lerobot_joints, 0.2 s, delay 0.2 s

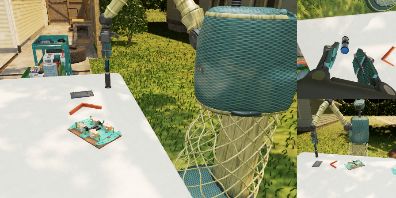R joints 158 28 -31 107 -16 -40 -5, 560 -648 248, 1 1 -100, 39 92 1, 51. Torso joints 629. Base. Camera 777 937 599, -29 -87 -40, -95 31 3
{"j1.pos": 158.5, "j2.pos": 28.3, "j3.pos": -31.3, "j4.pos": 107.4, "j5.pos": -15.8, "j6.pos": -40.1, "j7.pos": -4.7, "grip.pos": 46, "t1.pos": 629.4, "forward.pos": 0.0, "left.pos": 0.0, "turn_left.pos": 0.0}

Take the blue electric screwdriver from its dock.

{"j1.pos": 157.3, "j2.pos": 28.4, "j3.pos": -31.9, "j4.pos": 106.8, "j5.pos": -15.4, "j6.pos": -39.4, "j7.pos": -3.8, "grip.pos": 45, "t1.pos": 629.5, "forward.pos": 0.0, "left.pos": 0.0, "turn_left.pos": 0.0}
